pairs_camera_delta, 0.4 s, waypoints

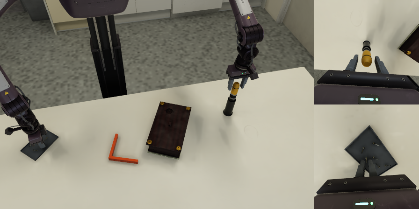R -528 181 1253, 1 64 77, -40 -71 59, 11. L 359 -83 1245, 0 64 77, -98 16 -13, 50. Base. Camera 1100, -1 -64 -77

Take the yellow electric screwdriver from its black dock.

R: position x=+0 y=+0 z=+1 | L: position x=+0 y=+29 z=+35 rotation rx=-0.2 ry=+0.1 rz=-0.1 | base forward=+0 left=+0 turn_left=+0.0
